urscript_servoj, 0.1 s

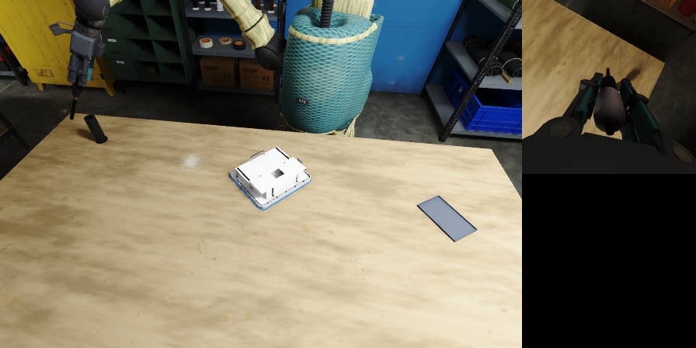R joints 164 33 9 93 -64 -61 75, 779 -536 310, 35 -37 -86, -80 -59 -7, 32. Torso joints 395. Base. Camera 1216 382 750, -59 -34 -73, -50 87 -1
servoj([2.8618, 0.5822, 0.1509, 1.6219, -1.1253, -1.0654, 1.3031])
rq_move(183)
set_torso([0.395])
set_base([0.000, 0.000, 0.0000])

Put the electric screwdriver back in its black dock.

servoj([2.8044, 0.6262, 0.1824, 1.4796, -1.0078, -1.2129, 1.1718])
rq_move(255)
set_base([0.000, 0.000, -0.0003])
